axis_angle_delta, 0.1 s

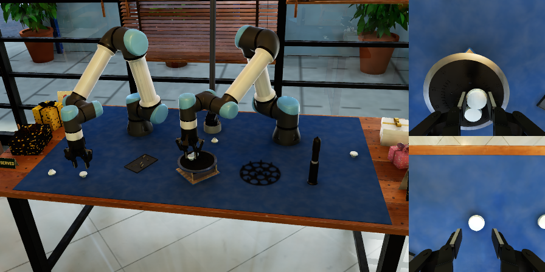R 543 -545 833, 0 -1 -100, 0 -100 1, 53. L 451 -20 875, -1 0 -100, 1 -100 0, 36. Camera 2000 385 1867, -85 -19 -49, -19 98 -4

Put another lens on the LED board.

right position: 0.0 0.0 0.0
left position: 0.0 -0.1 -1.0; rotation: -0.86 0.34 0.39 0.5; gripper: 2.0
